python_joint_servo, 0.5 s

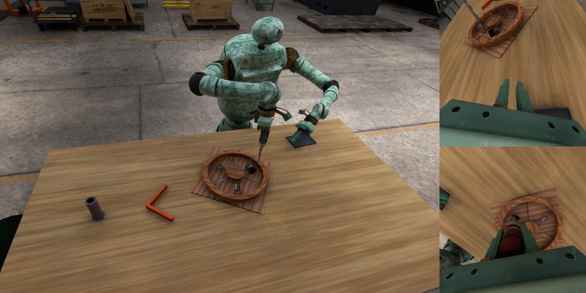R joints 125 50 -99 92 -112 110 -34, 566 -280 996, 8 7 -99, 64 -77 -1, 35. L joints 78 37 -79 104 -100 51 -84, 504 0 830, 5 -77 -64, -80 35 -48, 15. Torso joints 213. Base. Camera 1128 -873 1631, -62 41 -66, 50 86 6
right.servo_j([2.173, 0.877, -1.724, 1.607, -1.959, 1.918, -0.585])
right.gripper.move(0.035)
left.servo_j([1.357, 0.654, -1.385, 1.815, -1.753, 0.889, -1.473])
left.gripper.move(0.015)
torso.move(0.213)
base.move(0.000, 0.000, 0.000)

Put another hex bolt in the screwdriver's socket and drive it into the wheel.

right.servo_j([2.157, 0.922, -1.773, 1.287, -2.034, 1.935, -0.513])
right.gripper.move(0.025)
left.servo_j([1.660, 0.687, -1.621, 1.860, -1.920, 1.232, -1.865])
left.gripper.move(0.018)
